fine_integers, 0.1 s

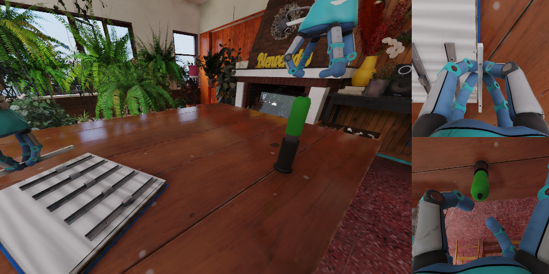R 327 -391 240, 0 0 -100, -70 -71 0, 27, tips 0 -20 111, 96 0 108, 0 20 111, -95 0 110. L 605 206 55, 0 0 -100, 13 99 0, 10, tips 0 11 123, 12 0 123, 0 -12 123, -12 0 123. Base. Head -29 25. Camera 159 -45 249, 79 -44 -42, -49 -87 0
32666,-39132,23981,-29037,11969,86,2656,0,-2007,11083,9618,0,10834,0,1989,11090,-9466,0,10999,60540,20563,5533,-2022,-31326,-45,1032,0,1146,12321,1196,0,12347,0,-1226,12321,-1163,0,12331,0,0,0,-5071,4368

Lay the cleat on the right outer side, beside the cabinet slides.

32618,-39121,24032,-29033,11975,75,2654,0,-2003,11083,9624,0,10827,0,1997,11084,-9730,0,10742,60480,20522,5032,-2090,-31357,-51,659,0,996,12304,898,100,12158,0,-1018,12213,-960,100,12240,3,1,-2,-5044,4368
